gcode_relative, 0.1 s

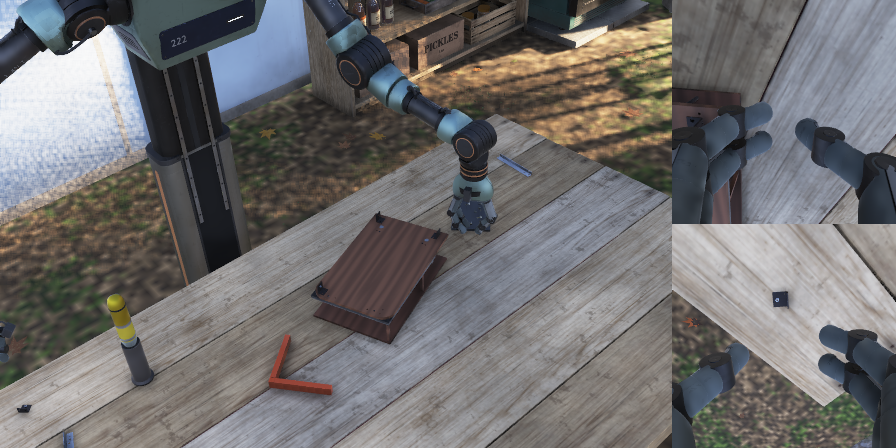R 229 -657 892, 0 0 -100, 72 -69 0, 50, tips 0 -34 146, 12 33 147, -12 33 147. L 560 337 873, 0 0 -100, 92 39 0, 16, tips 0 17 145, 12 -16 147, -12 -16 146. Base. Camera 1482 -697 2012, -63 45 -63, 63 77 -8

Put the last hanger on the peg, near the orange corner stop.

T1 G91 G1 X-0.5 Y0.7 Z-3.5 A0.0 B0.0 C0.0 S40.0
T1 M100 (thumb) 0.0 5.5 0.0
T1 M100 (index) 0.0 -5.7 0.0
T1 M100 (middle) 0.0 -5.7 0.0
T2 G91 G1 X0.0 Y0.0 Z0.0 A0.0 B0.0 C0.0 S16.1
